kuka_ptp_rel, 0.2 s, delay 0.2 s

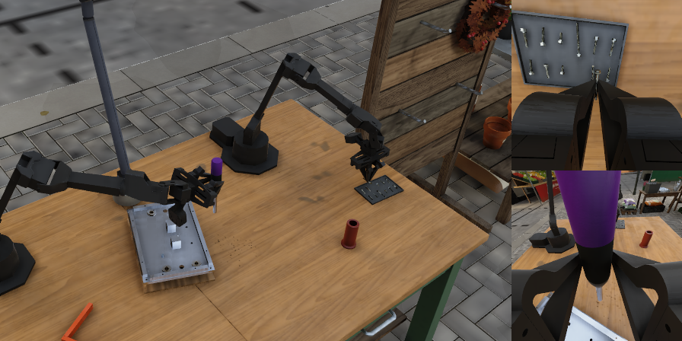R joints 49 27 69 69 49 101, 359 88 1031, -11 94 -33, 99 11 -1, 31. L joints -31 18 99 2 58 145, 433 685 810, 8 0 -100, -6 -100 -1, 2. Camera 1455 -764 2194, -58 52 -63, 63 77 7

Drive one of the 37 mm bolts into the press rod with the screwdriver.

R: PTP_REL {A1 0.94, A2 1.23, A3 -2.76, A4 -1.79, A5 0.00, A6 2.07}
R: GRIP(21.1)
L: PTP_REL {A1 3.02, A2 -6.56, A3 8.74, A4 4.65, A5 -6.54, A6 -4.64}
L: GRIP(0.0)
